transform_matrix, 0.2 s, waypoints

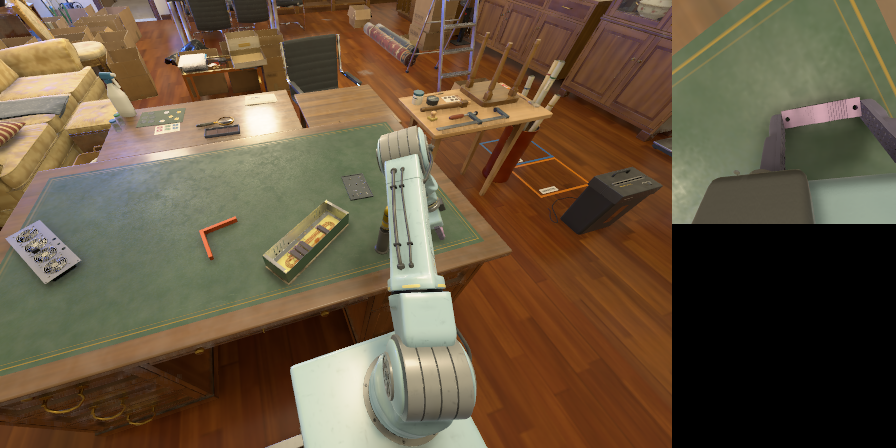R 524 -388 777, -18 -47 -86, -94 33 1, 69. Base. Camera 14 161 1528, 62 -20 -76, -30 -95 0
matrix: -0.282 -0.943 -0.176 0.524 -0.818 0.332 -0.470 -0.388 0.502 0.011 -0.865 0.777; gripper: 0.069
base: 0.000 0.000 0.000

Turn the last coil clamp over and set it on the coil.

matrix: -0.318 -0.934 -0.161 0.523 -0.840 0.357 -0.409 -0.389 0.440 0.005 -0.898 0.779; gripper: 0.060
